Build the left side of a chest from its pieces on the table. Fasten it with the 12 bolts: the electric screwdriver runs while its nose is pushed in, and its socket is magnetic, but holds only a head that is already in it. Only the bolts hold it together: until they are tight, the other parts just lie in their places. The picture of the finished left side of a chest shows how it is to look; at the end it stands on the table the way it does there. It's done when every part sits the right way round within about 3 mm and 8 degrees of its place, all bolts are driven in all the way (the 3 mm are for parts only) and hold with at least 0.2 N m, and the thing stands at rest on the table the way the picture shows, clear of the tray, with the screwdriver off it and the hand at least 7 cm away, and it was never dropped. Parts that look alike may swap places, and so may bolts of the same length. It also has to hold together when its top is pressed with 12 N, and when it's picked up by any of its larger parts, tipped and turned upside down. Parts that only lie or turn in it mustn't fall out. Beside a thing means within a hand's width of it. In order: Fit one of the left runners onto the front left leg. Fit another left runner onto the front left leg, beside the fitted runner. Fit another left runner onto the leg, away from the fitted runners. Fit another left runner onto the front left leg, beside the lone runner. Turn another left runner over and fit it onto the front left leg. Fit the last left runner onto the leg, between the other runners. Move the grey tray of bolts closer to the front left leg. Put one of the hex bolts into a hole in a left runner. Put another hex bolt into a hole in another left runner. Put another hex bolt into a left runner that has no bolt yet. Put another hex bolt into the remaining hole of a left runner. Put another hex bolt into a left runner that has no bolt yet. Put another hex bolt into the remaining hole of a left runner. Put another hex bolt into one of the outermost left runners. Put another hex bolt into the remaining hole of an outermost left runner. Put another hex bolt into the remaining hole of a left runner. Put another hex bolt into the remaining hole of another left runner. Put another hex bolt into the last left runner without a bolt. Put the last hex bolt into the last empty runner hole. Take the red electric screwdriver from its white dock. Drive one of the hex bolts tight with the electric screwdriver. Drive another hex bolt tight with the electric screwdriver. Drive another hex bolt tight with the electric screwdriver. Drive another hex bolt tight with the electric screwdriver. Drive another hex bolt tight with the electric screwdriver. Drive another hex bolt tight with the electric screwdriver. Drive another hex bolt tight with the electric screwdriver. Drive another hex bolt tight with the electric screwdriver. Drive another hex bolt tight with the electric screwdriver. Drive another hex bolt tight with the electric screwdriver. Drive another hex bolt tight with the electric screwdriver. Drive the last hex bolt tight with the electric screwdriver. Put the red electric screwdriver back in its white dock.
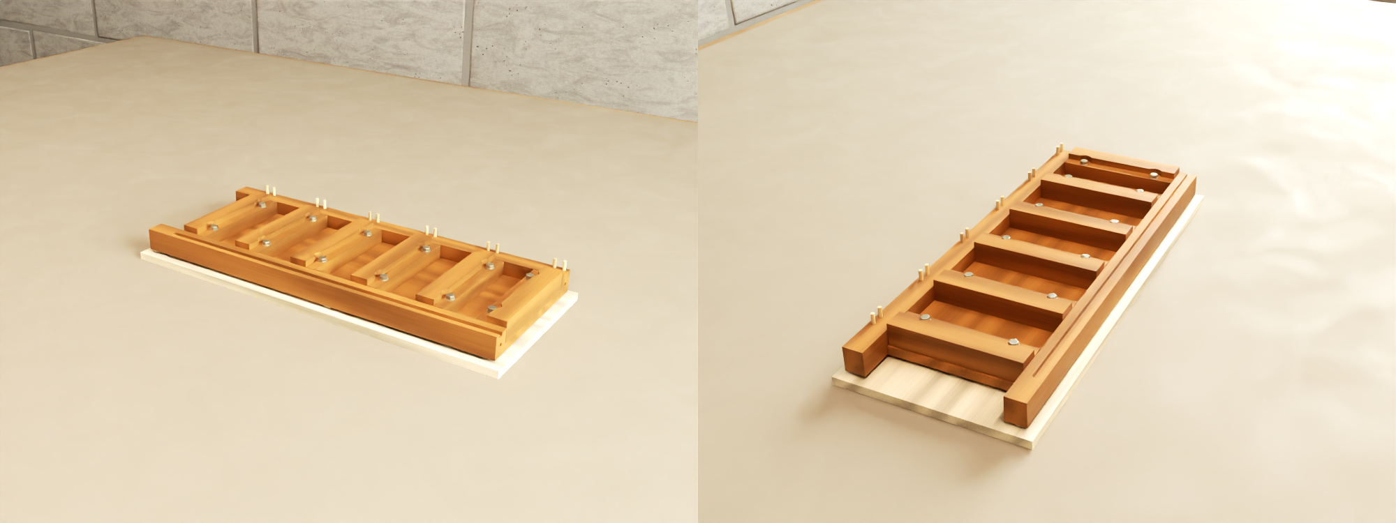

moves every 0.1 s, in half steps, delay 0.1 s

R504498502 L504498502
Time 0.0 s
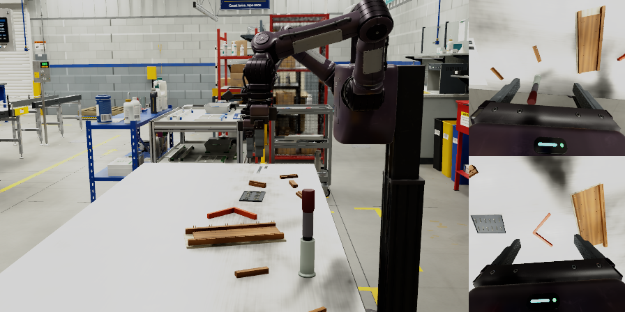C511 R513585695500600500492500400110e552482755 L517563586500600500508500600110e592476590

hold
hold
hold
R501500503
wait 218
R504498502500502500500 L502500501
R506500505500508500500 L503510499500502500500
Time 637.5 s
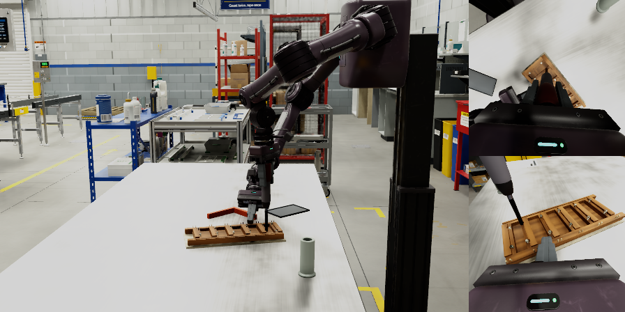C511 R512637658485551416401499517000e562536738 L525600640507600496443500418034e540502578

hold
hold
hold
hold
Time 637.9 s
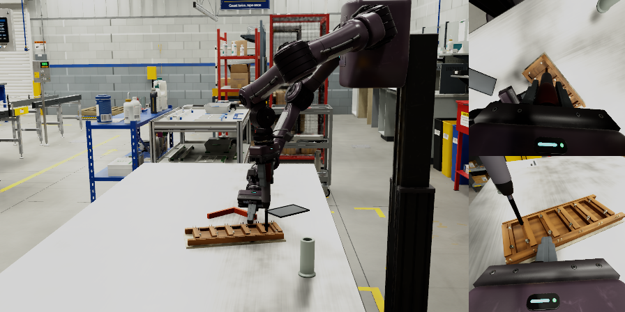C511 R512637658485551416401499517000e562536738 L525600640507600496444500417034e540503578

hold
hold
Le538572494
hold
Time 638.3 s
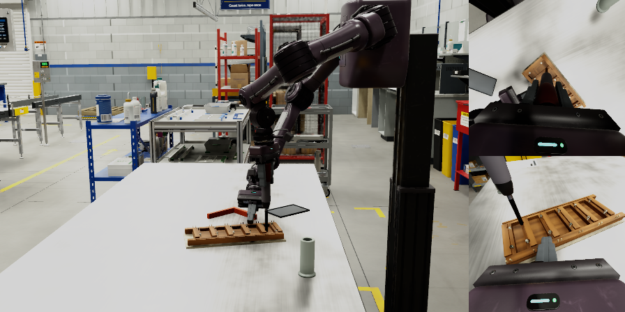C511 R512637658485551416401499517000e562536738 L525600640507600496443500418034e540503578

hold
L502512496
hold
hold
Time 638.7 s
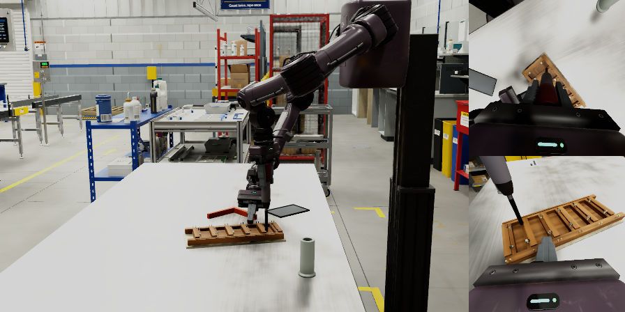C511 R512637658485551416401499517000e562536738 L525600640507600496443501418034e544511577

hold
hold
hold
hold
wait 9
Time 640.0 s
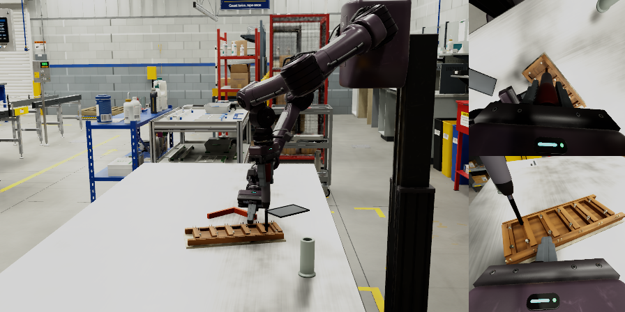C511 R512637658485551416401499517000e562536738 L525600640507600496443501418034e544511577

hold
hold
hold
hold
hold
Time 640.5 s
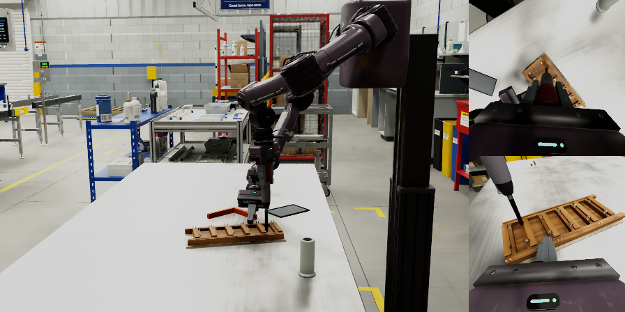C511 R512637658485551416401499517000e562536738 L525600640507600496443501418034e544511577

hold
hold
hold
hold
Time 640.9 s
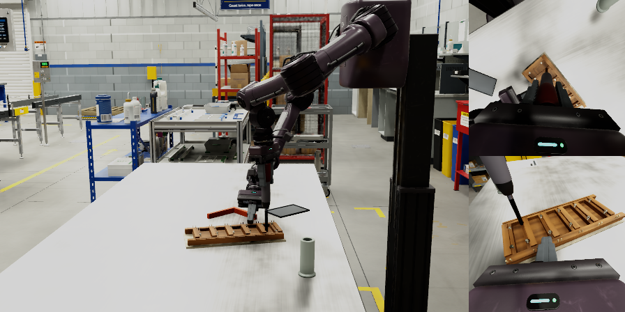C511 R512637658485551416401499517000e562536738 L525600640507600496443501418034e544511577

hold
hold
hold
L504508497
L504502497e496494500
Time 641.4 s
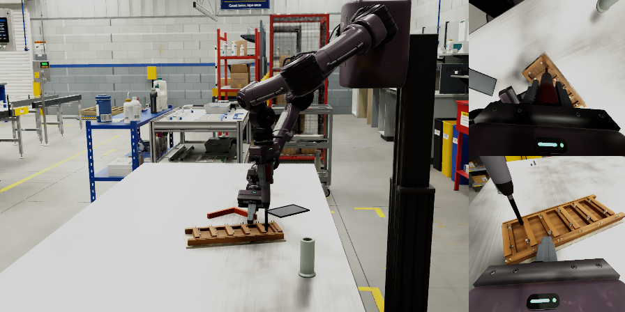C511 R512637658485551416401499517000e562536738 L525600640507600496443501418034e544511577

L503492499e488482501
L503480499e487472500
L498476499e484466501
L490472497e480464504
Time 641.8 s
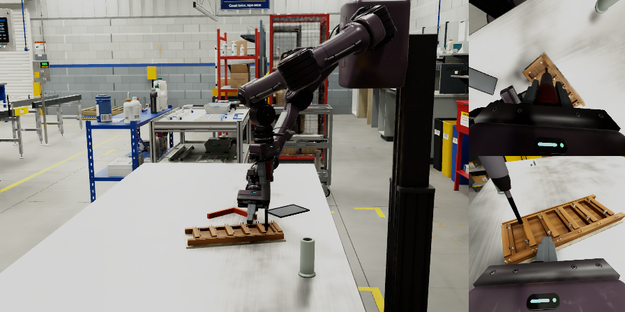C511 R511637658485551416401499517000e562536739 L525597639507600496443500418034e543507576

L473480496e480466508
L456488494e480468513
L450496493e481470515
L457502492501500503500e483474516
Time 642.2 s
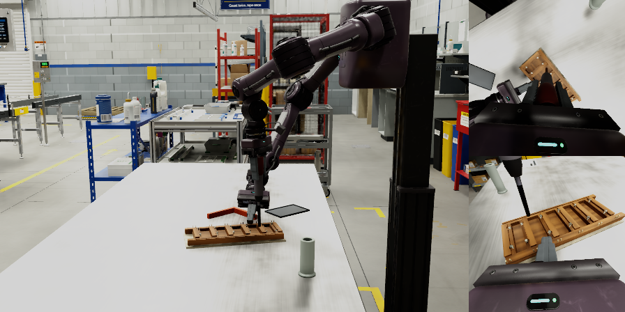C511 R511637658485551416401499517000e562536739 L517594638507600496443500418034e539500577

L472504493
L488502497e491488509
hold
L502498501
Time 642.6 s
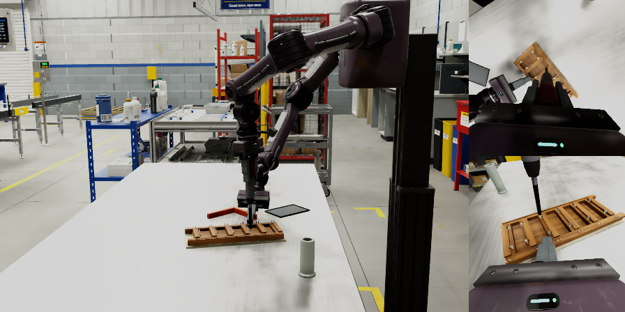C511 R511637658485551416401499517000e562536738 L512595637506600496443500418034e537496579

hold
hold
hold
hold
hold
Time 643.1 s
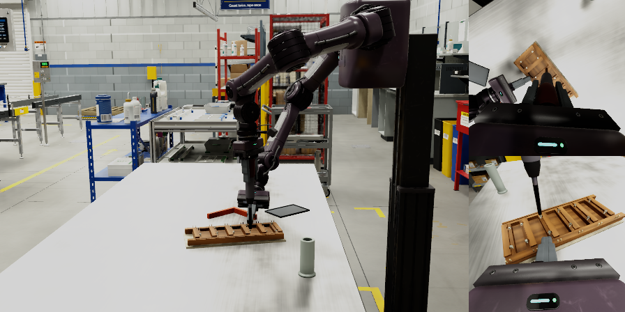C511 R511637658485551416401499517000e562536739 L512595637506600496443500418034e536495579

hold
hold
hold
hold
hold
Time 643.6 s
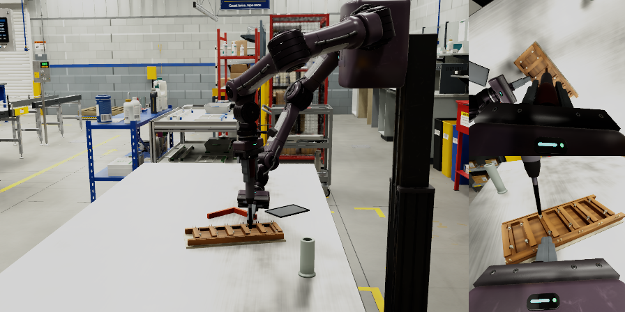C511 R511637658485551416401499517000e562536739 L512595637506600496443500418034e536495579

hold
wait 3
L502498501
L500504500
L499510502
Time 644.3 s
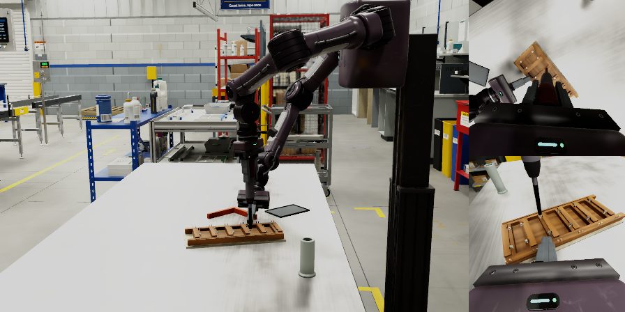C511 R511637658485551416401499517000e562536739 L512596637506600496443500418034e536495579

L501512503
L502512501
hold
L503508499
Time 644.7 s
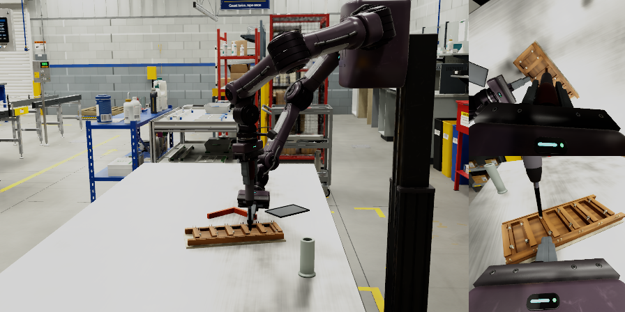C511 R512637658485551416401499517000e562536738 L512597638506600496443500418034e536496580

L503508499
L503510499
hold
L502510501
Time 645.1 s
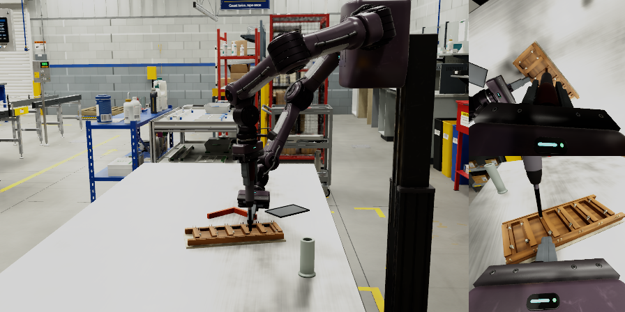C511 R512637658485551416401499517000e562536738 L512598637506600496443500418034e536497581

hold
L503512499
hold
hold
